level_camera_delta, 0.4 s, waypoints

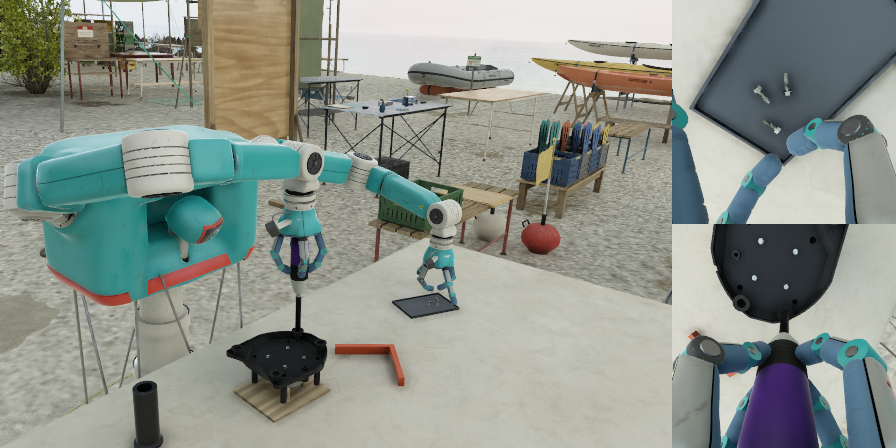R -52 443 1036, 2 100 -1, -26 1 96, 28, tips 0 -22 120, 20 0 119, 0 19 119, -21 0 119. L 295 647 1407, -1 100 -1, -94 -1 -33, 11, tips 0 12 111, 96 0 109, 0 -12 111, -96 0 108. Base. Camera 675, 1 32 95, 100 -5 0

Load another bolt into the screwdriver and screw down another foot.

R500503498501499500485t500524484i467499476m497468476r535499473 L500501501500500500499t500500500i500500500m500500500r499500499 B500500500
